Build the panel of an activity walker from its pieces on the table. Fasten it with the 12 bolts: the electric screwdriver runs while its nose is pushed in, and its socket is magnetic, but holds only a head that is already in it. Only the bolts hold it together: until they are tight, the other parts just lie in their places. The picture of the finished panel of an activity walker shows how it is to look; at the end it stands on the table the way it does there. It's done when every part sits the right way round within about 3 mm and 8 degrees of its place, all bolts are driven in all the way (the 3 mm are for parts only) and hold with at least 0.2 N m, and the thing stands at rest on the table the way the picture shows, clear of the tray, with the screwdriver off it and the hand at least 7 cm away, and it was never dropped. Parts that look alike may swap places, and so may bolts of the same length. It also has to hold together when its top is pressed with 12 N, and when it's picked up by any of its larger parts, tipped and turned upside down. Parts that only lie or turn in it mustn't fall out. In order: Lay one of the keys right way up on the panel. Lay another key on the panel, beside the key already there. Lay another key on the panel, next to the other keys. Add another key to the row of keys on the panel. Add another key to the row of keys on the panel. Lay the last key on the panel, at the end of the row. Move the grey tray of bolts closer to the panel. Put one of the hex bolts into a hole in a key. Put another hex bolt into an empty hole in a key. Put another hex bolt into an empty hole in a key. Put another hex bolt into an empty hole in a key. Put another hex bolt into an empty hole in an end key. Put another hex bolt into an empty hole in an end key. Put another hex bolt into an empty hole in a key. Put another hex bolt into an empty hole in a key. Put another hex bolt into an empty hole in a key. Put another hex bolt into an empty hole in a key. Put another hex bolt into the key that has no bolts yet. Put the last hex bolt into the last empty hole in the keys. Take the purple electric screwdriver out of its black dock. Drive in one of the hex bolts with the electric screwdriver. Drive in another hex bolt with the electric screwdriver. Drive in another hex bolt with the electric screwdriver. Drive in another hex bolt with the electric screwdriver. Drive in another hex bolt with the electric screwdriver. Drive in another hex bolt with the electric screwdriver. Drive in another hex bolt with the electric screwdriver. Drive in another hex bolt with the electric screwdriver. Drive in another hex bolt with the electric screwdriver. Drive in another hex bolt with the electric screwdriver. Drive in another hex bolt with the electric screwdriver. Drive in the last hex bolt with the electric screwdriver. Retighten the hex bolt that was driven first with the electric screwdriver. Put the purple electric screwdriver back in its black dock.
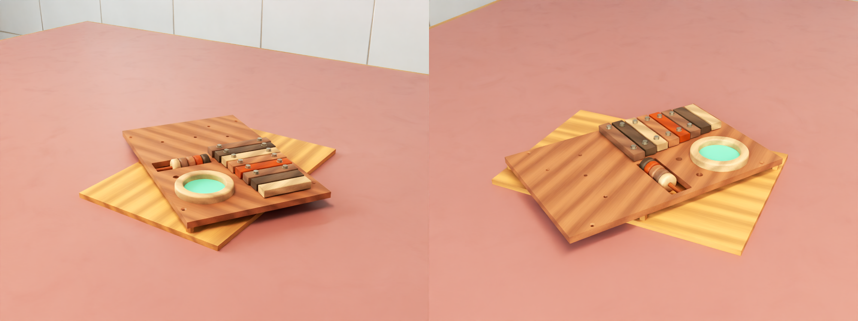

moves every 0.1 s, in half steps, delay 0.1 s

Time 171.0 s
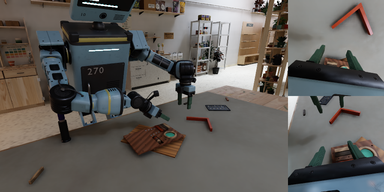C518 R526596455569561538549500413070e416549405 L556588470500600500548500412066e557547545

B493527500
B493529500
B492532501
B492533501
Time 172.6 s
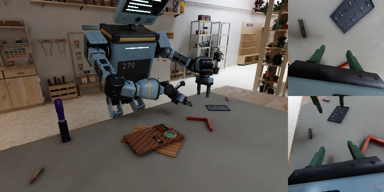C518 R572596504569561539549500413070e463549455 L602588518500600500548500412066e604547594

B491537500
B491536500
B491535500
B492534500
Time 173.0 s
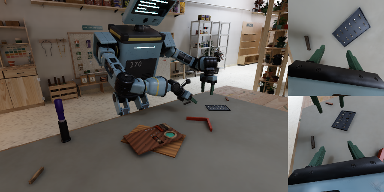C518 R583596516569561539549500413070e474549467 L613588531500600500548500412066e615547607

B492532500
B493530500
B493529500
B493526500
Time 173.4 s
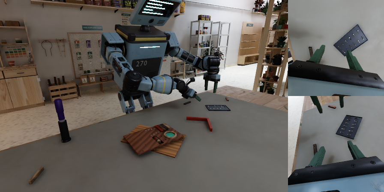C518 R592596526569561539549500413070e484549477 L623588541500600500548500412066e625547617

B494524500
B495522500
B495520500
B496518500
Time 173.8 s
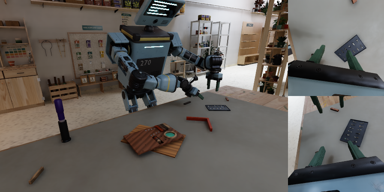C518 R599596534569561539549500413070e491549485 L630588548500600500548500412066e631547624

B496515500
B497512500
B498510500
B498507500
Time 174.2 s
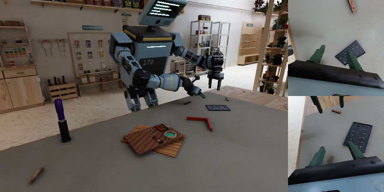C518 R603596538569561539549500413070e494549488 L633588553500600500548500412066e635547628

B499504500
hold
hold
hold
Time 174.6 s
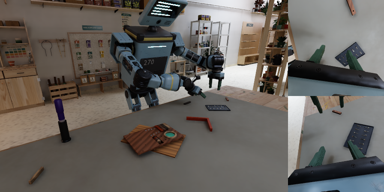C518 R604596539569561539549500413070e495549490 L635588553500600500548500412066e636547629

hold
hold
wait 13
R500498500
R500492500
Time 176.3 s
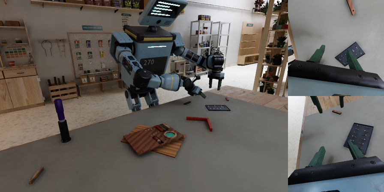C518 R604596539569561539549500413070e495549490 L635588554500600500548500412066e636547629

R499486498
R495482497
R488478492500500503500
R478478485497500505500
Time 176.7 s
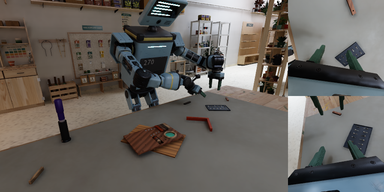C518 R603593538569561539549500413070e494547488 L635588554500600500548500412066e636547629

R465480475496500508500
R449484464495500509500
R436490454493500513500
R426496449492500516500e447464463
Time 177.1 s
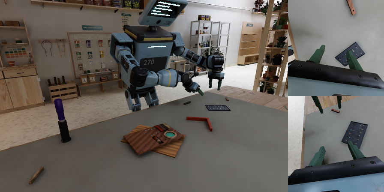C518 R594589532565567536549500413070e486542481 L635588554500600500548500412066e636547629

R421498445491498517500
R418500442491498517500
R417502443491500517500
R418502445491500517500
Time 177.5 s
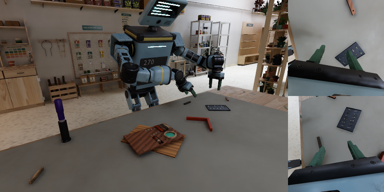C518 R577588519556577531549500413070e473535474 L635588554500600500548500412066e636547629

R418500442491500517500e440462479
R418500442491500517500
R417500443491498517500
R418500445491498517500 L503500500502502499522
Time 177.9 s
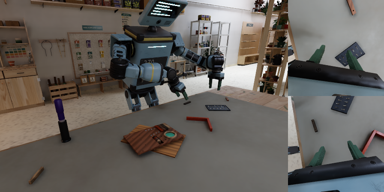C518 R561588508547585526549499413070e463529471 L635588554500600500548500412066e636547629

R420502444492500519500 L507502502502504496500
R421500445492500519500e446468499 L511506504504508492500
R420498444491500517500 L521510507507514487500
R421498442491500517500 L531512511508520481500
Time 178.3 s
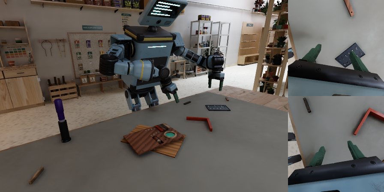C518 R543588495535591520549500413070e449523470 L636589554503600502545500411088e636547629

R420502444491500517500 L537516514510524474500
R421500442491500517500 L544516516511528469500
R418500442491500517500e453476509 L548516518508532465500
R418500442491500517500 L550516519507534464500
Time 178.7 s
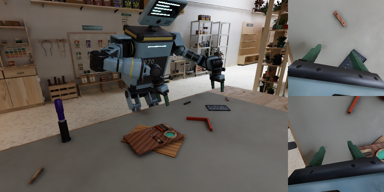C518 R523588481522597512549500413070e435517472 L645592557526596507525500403088e637544631

R421500445491500517500 L550516519506534462500
R421500445491500517500 L550516519503534462500
R424500446492500516500 L550520519499534463500
R430500451491500515500 L549522517497532464500
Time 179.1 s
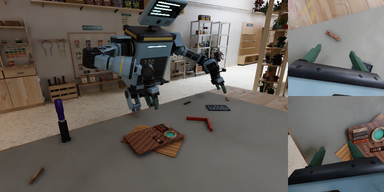C518 R506588468510599506549500413070e425514475 L657596562552585500499500400088e638541639

R441500460493500513500 L546526517497530467500
R455500469495500509500 L541528513495528471500
R470500478495500507500e488490504 L534530511494522477500
R483500488498500504500 L523528510496516482500
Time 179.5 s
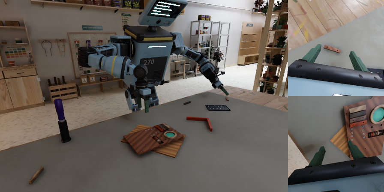C518 R495588461502600501549500413070e421513477 L665601565568572486479500402088e637538646

R493500495 L515522506496510488500
L508516504498506494500
L501512502
L500506500
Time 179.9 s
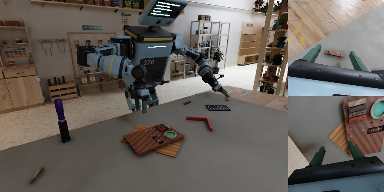C518 R493588459500600501549500413070e420512477 L669607566573565478471501404088e636539648

hold
hold
hold
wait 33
L500500500499500498491
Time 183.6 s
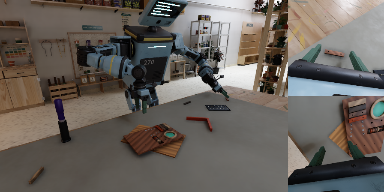C518 R493588459500600501549500413070e420512477 L669607566573565478471501404088e636539648

L500502500
L500508500
L500514500
L500518500
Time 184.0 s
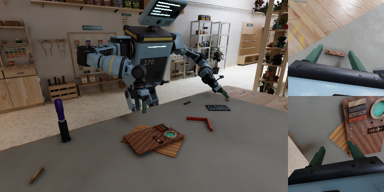C518 R493588459500600501549500413070e420512477 L669608566574564478471500404079e635540648

L500520500
L500520500
L500516500e501502494
L499512498
